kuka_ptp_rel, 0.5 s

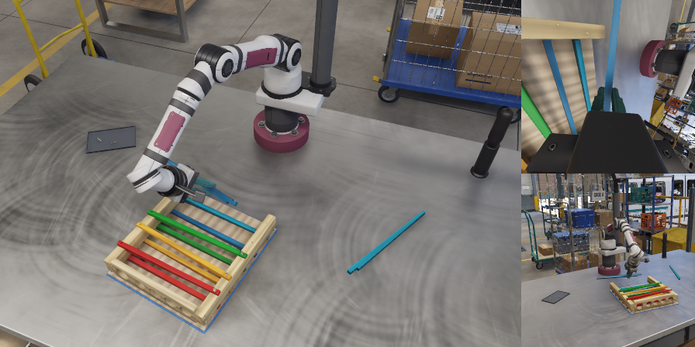R joints 13 60 63 -38 121 54, 358 -65 862, -64 20 -75, -70 24 67, 12. Camera 1027 354 1741, -63 -26 -73, -36 93 -2

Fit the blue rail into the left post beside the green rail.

PTP_REL {A1 -10.02, A2 11.82, A3 -14.14, A4 -11.19, A5 20.76, A6 -11.75}
GRIP(0.1)
